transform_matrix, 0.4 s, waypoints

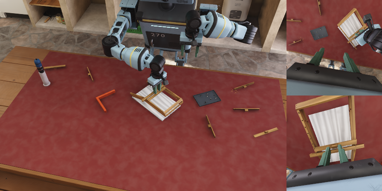R 499 17 113, 0 0 -100, 84 -55 0, 25. L 425 177 351, -2 0 -100, 2 -100 0, 63. Base. Camera 1556 206 1241, -65 -17 -74, -22 97 -3
right matrix: 0.549 0.836 -0.002 0.499 0.836 -0.549 -0.002 0.017 -0.002 0.000 -1.000 0.113; gripper: 0.025
left matrix: 1.000 0.017 -0.018 0.425 0.017 -1.000 0.003 0.177 -0.018 -0.004 -1.000 0.351; gripper: 0.063
base: 0.000 0.000 0.000

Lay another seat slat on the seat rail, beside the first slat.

right matrix: 0.550 0.835 -0.002 0.499 0.835 -0.550 -0.002 0.017 -0.002 -0.001 -1.000 0.134
left matrix: 0.987 0.159 -0.017 0.519 0.159 -0.987 -0.003 0.252 -0.017 0.000 -1.000 0.250; gripper: 0.030
